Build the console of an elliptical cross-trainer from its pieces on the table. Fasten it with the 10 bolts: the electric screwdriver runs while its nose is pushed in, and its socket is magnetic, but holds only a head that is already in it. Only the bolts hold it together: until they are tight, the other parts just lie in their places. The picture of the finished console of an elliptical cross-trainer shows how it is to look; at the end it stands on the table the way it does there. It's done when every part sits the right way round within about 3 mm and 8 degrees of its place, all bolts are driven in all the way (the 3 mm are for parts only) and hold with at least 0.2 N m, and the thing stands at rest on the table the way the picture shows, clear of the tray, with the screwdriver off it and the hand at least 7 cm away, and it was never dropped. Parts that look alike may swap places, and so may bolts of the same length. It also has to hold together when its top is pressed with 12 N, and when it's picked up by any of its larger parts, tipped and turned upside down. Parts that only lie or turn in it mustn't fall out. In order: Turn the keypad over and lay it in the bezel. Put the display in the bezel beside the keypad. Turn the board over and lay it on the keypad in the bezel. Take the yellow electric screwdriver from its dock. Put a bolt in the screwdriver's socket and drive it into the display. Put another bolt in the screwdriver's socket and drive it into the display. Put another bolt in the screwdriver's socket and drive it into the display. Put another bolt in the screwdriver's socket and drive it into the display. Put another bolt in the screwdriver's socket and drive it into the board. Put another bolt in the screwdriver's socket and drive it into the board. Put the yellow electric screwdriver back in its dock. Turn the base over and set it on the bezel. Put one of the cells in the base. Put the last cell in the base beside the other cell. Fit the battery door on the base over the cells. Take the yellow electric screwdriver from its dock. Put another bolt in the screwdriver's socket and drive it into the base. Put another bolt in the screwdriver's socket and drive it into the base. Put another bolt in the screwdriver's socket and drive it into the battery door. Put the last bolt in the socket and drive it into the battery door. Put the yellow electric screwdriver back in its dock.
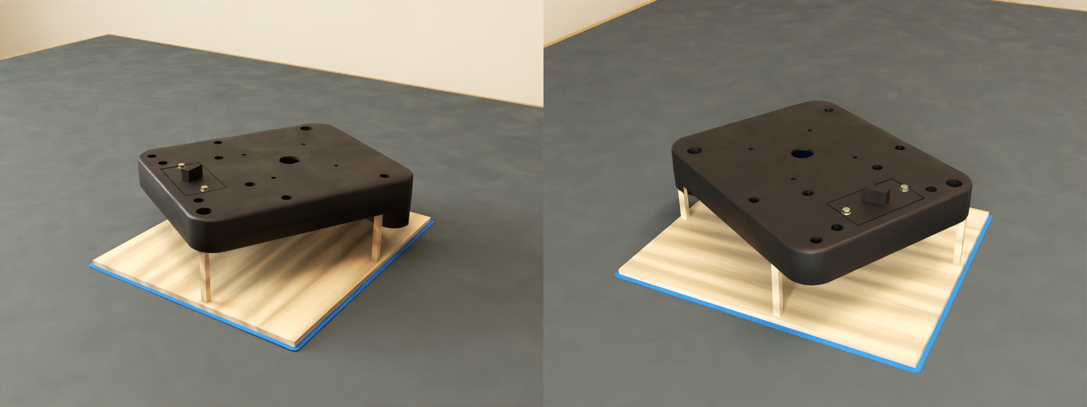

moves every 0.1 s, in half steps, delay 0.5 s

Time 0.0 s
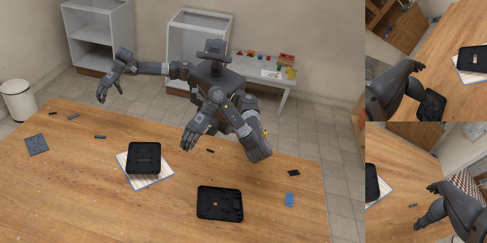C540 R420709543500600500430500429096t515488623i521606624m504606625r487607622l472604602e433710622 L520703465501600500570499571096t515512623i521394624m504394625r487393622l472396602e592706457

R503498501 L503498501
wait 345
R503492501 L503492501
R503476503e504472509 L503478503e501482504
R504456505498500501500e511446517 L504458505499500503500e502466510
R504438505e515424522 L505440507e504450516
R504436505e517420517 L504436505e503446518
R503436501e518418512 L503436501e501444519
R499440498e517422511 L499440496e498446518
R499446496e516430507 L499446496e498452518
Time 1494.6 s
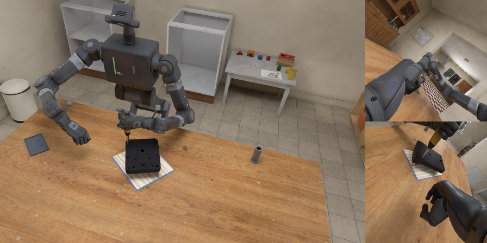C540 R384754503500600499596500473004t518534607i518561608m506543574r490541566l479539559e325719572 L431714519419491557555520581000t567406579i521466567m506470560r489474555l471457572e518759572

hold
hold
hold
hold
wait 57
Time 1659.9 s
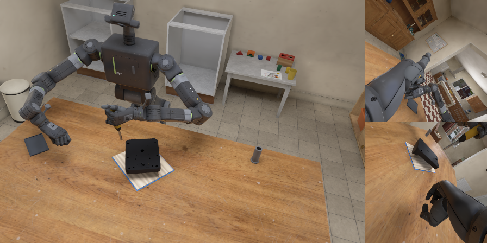C540 R362754493504599487597493475004t517534607i518561608m506543574r490541566l478539560e320716576 L428683488411489543543503590000t566405579i521466565m506470559r489473554l471457571e535725536

R477510469515556510500 L518500497494502502500
R475510470512556511500e512484478 L508498500
R477510469509556510500
R475510470505558509500
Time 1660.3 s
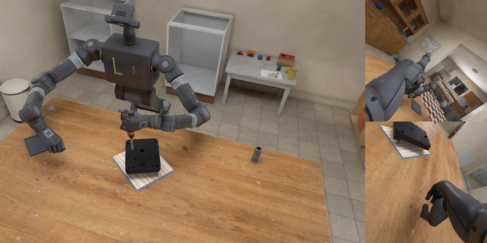C540 R357756488494600505583508444004t517534607i518561608m506543574r490541566l478539560e323713570 L444684482413488548546516587000t566405579i521466565m506470559r489473554l471457571e534731540

R475510470502560508500
R475512472500560508500
R475512472498558507500
R475512472494558508500
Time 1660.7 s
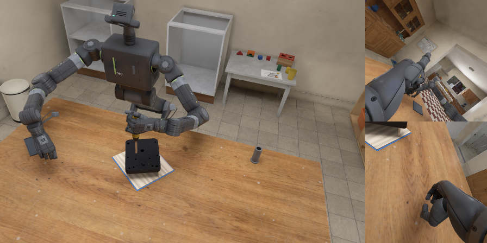C540 R353759482492598518556520419004t517534607i518561608m506543574r490541566l478539560e326710566 L447685481414488549547519586000t566405579i521466565m506470559r489473554l471457571e533732540

R475510472492558507500
R475510472487558506500
R478510473485558504500e512502490
R476512474483556505500
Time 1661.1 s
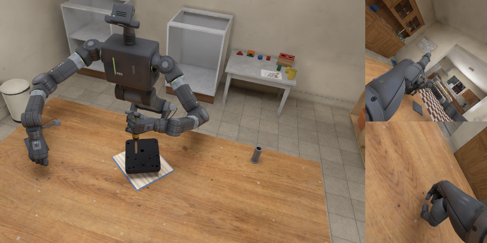C540 R348761476495597523519524405004t517534607i518561608m506543574r490541566l478539560e329710563 L447685481414488549547519586000t566405579i521466565m506470559r489473554l471457571e533732540

R474510476481552506500
R475512480478548504500
R481520485480542504500
R484528488484532503500
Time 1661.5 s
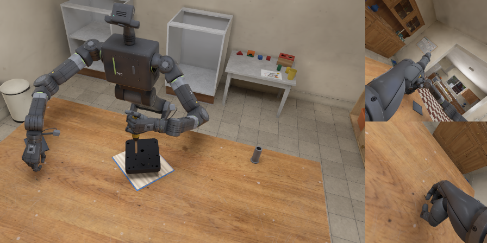C540 R344764469500598518480518404004t517534607i518561608m506543574r490541566l478539560e331710561 L447685481414488550547519586000t566405579i521466565m506470559r489473554l471457571e533732540

R491532492492520502500
R495532497
R498520501498502501500
hold
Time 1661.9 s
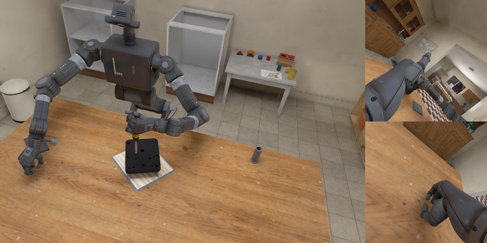C540 R340767464501600506448505415004t517534607i518561608m506543574r490541566l478539560e334713560 L447685481414488550547519586000t566405579i521466565m506470559r489473554l471457571e533732540

R499498504
hold
hold
hold
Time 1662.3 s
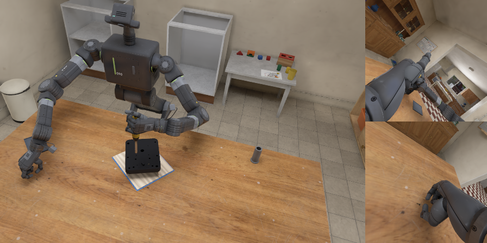C540 R338773462500600501438501421004t517534607i518561608m506543574r490541566l478539560e337716559 L447685481414488549547519586000t566405579i521466565m506470559r489473554l471457571e533732540

hold
hold
hold
hold
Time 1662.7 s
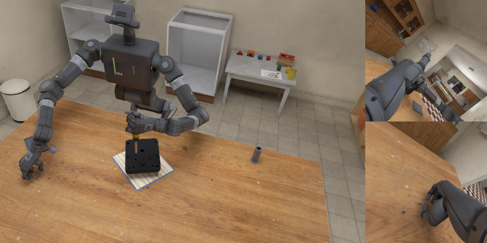C540 R338774462500600500438500421004t517534607i518561608m506543574r490541566l478539560e336716559 L447685481414488550547519586000t566405579i521466565m506470559r489473554l471457571e533732540

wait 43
R499500502
R500504500500498500500
R502508499500496500500
R504508499500494500500
R504510499
R504510499500496500500
R502510499500496500500
R502508499500496500500
R500510500
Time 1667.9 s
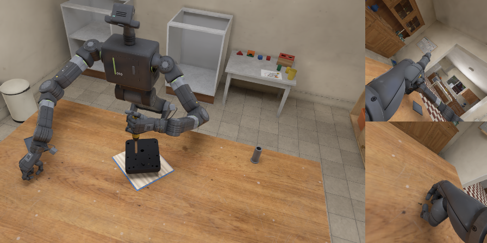C540 R338775462500600500440500420004t517534607i518561608m506543574r490541566l478539560e337716559 L447685481414488550547519586000t566405579i521466565m506470559r489473554l471457571e533732540

R500510500
R498510501
R501510502
R501510502
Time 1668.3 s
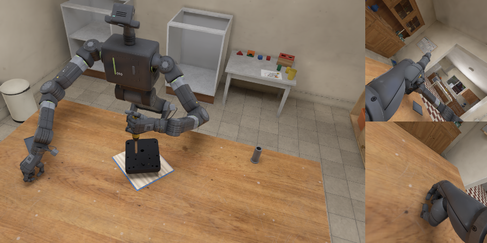C540 R339777461500600500442500418004t517534607i518561608m506543574r490541566l478539560e338717559 L447685481414488550547519586000t566405579i521466565m506470559r489473554l471457571e533732540

R501510502
R499508502
R499506504
R499496502
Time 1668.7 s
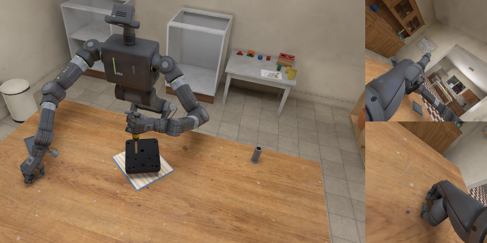C540 R339780461500600501443501418004t517534607i518561608m506543574r490541566l478539560e340718558 L447685481414488550547519586000t566405579i521466565m506470559r489473554l471457571e533732540

R499496502
hold
hold
Ri500499500
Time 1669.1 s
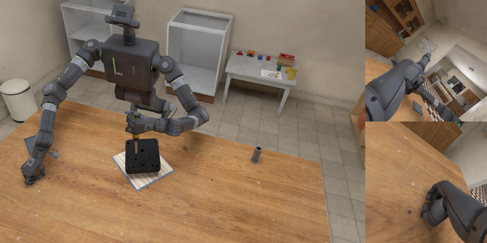C540 R339781461500600500443500418004t517534606i518560607m506543574r490541566l478539560e340718558 L447685481414488550547519586000t566405579i521466565m506470559r489473554l471457571e533732540

hold
hold
hold
hold
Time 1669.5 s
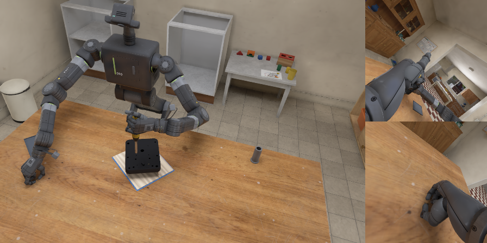C540 R339781461500600501442500418003t517534606i518560608m506543574r490541566l478539560e340718558 L447685481414488550547519586000t566405579i521466565m506470559r489473554l471457571e533732540

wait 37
R499500502
hold
hold
R501500504i500501500
hold
hold
R499500502i499500501
hold
hold
hold
hold
hold
Re516530506
hold
hold
hold
hold
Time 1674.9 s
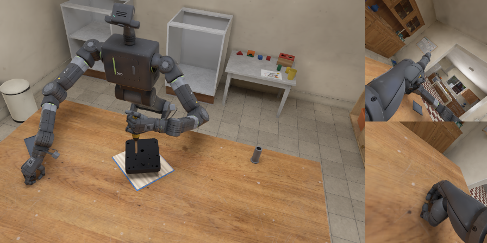C540 R339781461500600500443500418003t517534607i518560608m506543574r490541566l478539560e340718558 L447685481414488549547519586000t566405579i521466565m506470559r489473554l471457571e533732540

hold
hold
hold
hold
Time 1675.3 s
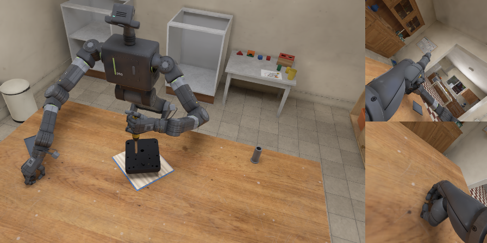C540 R339781461500600500443500418003t517534607i518560608m506543574r490541566l478539560e342722559 L447685481414488550547519586000t566405579i521466565m506470559r489473554l471457571e533732540

hold
hold
hold
hold
hold
hold
hold
Ri500500501
hold
hold
hold
hold
hold
hold
hold
hold
Ri499500501
hold
hold
hold
hold
hold
hold
hold
R499500504
hold
hold
hold
hold
R497502505
Ri499500500
hold
hold
hold
Ri500499500
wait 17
Ri499500500
hold
hold
hold
hold
hold
Ri500500501
hold
hold
hold
hold
hold
hold
hold
hold
hold
hold
Ri499500501
hold
hold
Ri499500500
hold
hold
Rt500504500i500495500
hold
Rt500504500i501495500
Ri501495500
Ri501495500
Rt500502500i500495500
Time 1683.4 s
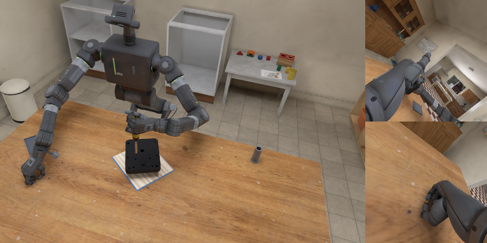C540 R339781461500600500443500418003t517534607i518560608m506543574r490541566l478539560e342722559 L447685481414488550547519586000t566405579i521466565m506470559r489473554l471457571e533732540

Rt500503500i500497500
Rt500500499i500499499
Rt500502498i500497498m500500499r500500499l501500499
Rt501503498i501496498m500500497r500500497l501500497
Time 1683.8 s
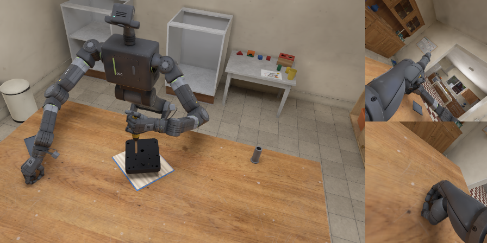C540 R339781461500600500442500418000t518538607i519555608m506543574r490541566l478539560e342722559 L447685481414488550547519586000t566405579i521466565m506470559r489473554l471457571e533732540

R499500502
Rm500500497r500500497l500500497
Rm500500497r500500497
R501498504t500503498m500500497l500501498
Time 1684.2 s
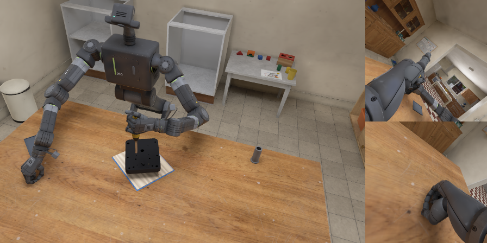C540 R339781461500600500442500418000t518539606i519553608m506543574r490541566l478539560e342722559 L447685481414488550547519586000t566405579i521466565m506470559r489473554l471457571e533732540

R501494504m500500497r500501498
R501492504l500501499
R499490502m500501498l500501499
Rt500505498i500495497m500501498r499501498l500501498
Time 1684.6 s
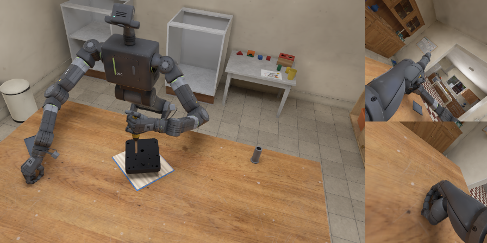C540 R339781461500600500442500418000t518539606i519552608m507544571r490541562l479539556e342722559 L447685481414488550547519586000t566405579i521466565m506470559r489473554l471457571e533732540

Ri501495497m500501498
Rm500500497r500501498l500501498
Rr500501498
Rm500500498
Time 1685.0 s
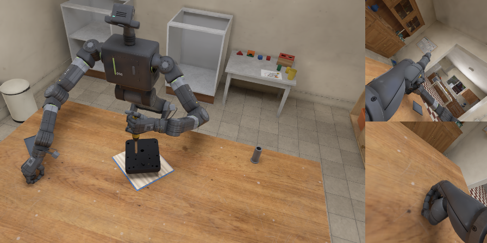C540 R339781461500600501443501418000t518539606i519552608m507544567r490541560l479540554e341722559 L447685481414488550547519586000t566405579i521466565m506470559r489473554l471457571e533732540

Rl500500499
Rr500500499
hold
hold
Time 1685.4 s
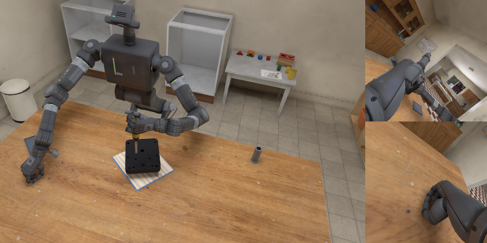C540 R339780461500600501442501418000t518540606i520552608m507545564r490542558l478541552e341722559 L447685481414488550547519586000t566405579i521466565m506470559r489473554l471457571e533732540

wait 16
Rt501505497
hold
hold
hold
hold
Rt501505498
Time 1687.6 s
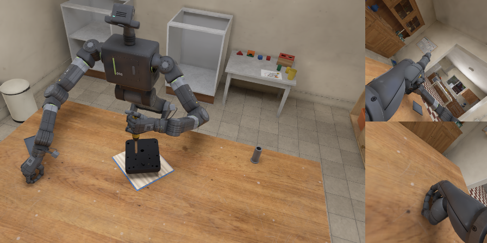C540 R339780461500600501442500418000t518540606i520552608m507545563r490543556l478542551e341722559 L447685481414488550547519586000t566405579i521466565m506470559r489473554l471457571e533732540

hold
hold
hold
hold
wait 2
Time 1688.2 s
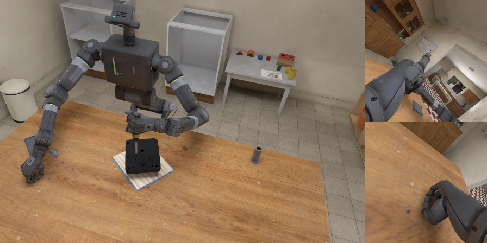C540 R339780461500600501442500418000t518540606i520552608m507545563r490543556l478542551e341722559 L447685481414488550547519586000t566405579i521466565m506470559r489473554l471457571e533732540

Ri500494496
hold
hold
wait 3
Rt501506497
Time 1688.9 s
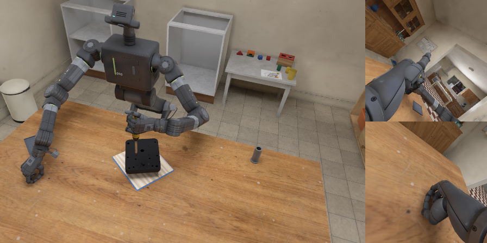C540 R339780461500600501442500418000t518540606i519552608m507545563r490543556l478542551e341722559 L447685481414488550547519586000t566405579i521466565m506470559r489473554l471457571e533732540

Rt501511494i502489493m500500501r500500501l501500501
R501496502t502515491i503486490
hold
R501494502i503485489m500500499r500500499l500500499
R499494502
hold
R498496501
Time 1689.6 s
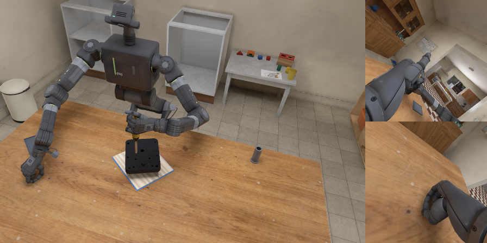C540 R339780461500600501442501418000t518540607i520552608m507545563r490543557l478542552e341722559 L447685481414488550547519586000t566405579i521466565m506470559r489473554l471457571e533732540

hold
hold
hold
hold
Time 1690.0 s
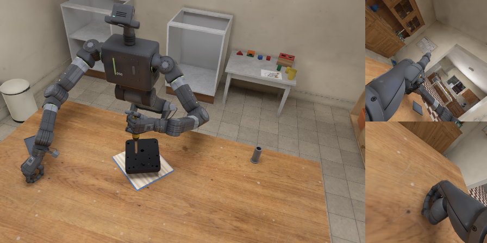C540 R339780461500600501442500418000t518540607i519552608m507545563r490543556l478542551e341722559 L447685481414488550547519586000t566405579i521466565m506470559r489473554l471457571e533732540

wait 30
Ri504485488
R499490504 L495496506499500498500
R499480504500498500500 L492496507501500498500
R503470510502494499500 L484494509503498497500
R509468516506486498500 L479494508503498497500
R519482528513476494500 L474494512505498494500
R528504540521466492500 L470494513507498494500
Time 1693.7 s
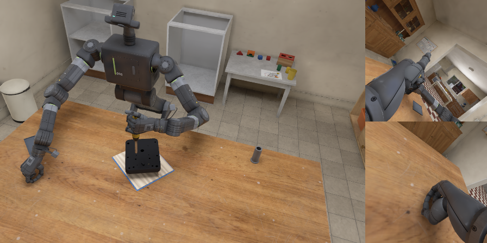C540 R339780461500600501443500418000t518540607i519552608m507545563r490543556l478542551e341722559 L447685481414488550547519586000t566405579i521466565m506470559r489473554l471457571e533732540

R535522550524456491500 L465494514508496493500
R540528557524448491500 L459494518510496493500
R540526557520444490500 L452492520510496493500
R537522556518444489500 L448490521512496490500
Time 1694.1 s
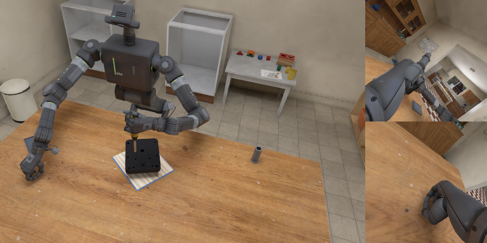C540 R341775463500600503448503415000t518540607i519552608m507545563r490543556l478542551e338721561 L444685482413488549547516587000t566405579i521466565m506470559r489473554l471457571e534731539

R536516552515444487500 L442490523512494490500
R533514551513442486500t501515491e486502517 L440488524510494491500
R534516553508440485500 L439490526510494493500
R533520555504440486500 L436490525510494493500e503442468
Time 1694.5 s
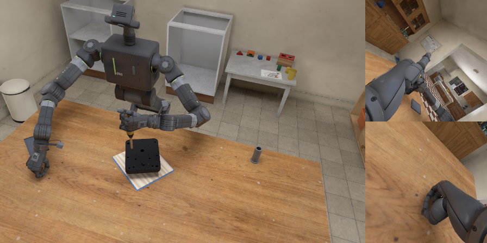C540 R347779473502598519476519405000t518540607i519552608m507545563r490543556l478542551e335722565 L438684484412488546545509589000t566405579i521466565m506470559r489473554l471457571e535728538

R533518557502440485500 L436492525508492493500
R533516557500442485500 L436492525507494494500
R530514554496442485500 L439494526505494494500
R527510550492442486500 L437492527505494494500
